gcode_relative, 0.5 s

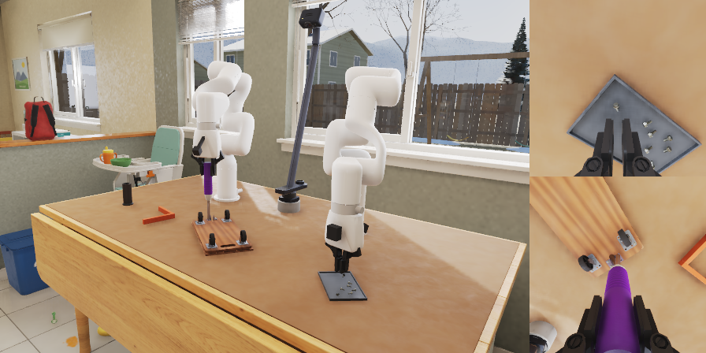R 369 -119 221, 0 0 -100, 42 -91 0, 31. L 425 488 50, 0 0 -100, 13 99 0, 8. Camera 1305 929 500, -76 -62 -21, -64 77 2

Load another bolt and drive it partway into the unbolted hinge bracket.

T1 G91 G1 X1.8 Y0.4 Z5.5 A0.0 B0.0 C0.0 S0.0
T2 G91 G1 X0.0 Y0.0 Z0.0 A0.0 B0.0 C0.0 S9.2
